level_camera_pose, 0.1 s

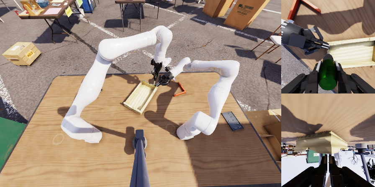R 164 731 576, -80 40 -44, 49 0 -87, 4. L 128 600 578, 0 100 0, -61 0 -79, 32. Camera 1573, 0 84 54, 100 0 0
R541683394420540456549500413004 L532650394500600500439500421032

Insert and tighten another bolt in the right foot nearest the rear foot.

R541683394420541456549500413005 L532651394501600500438500421000
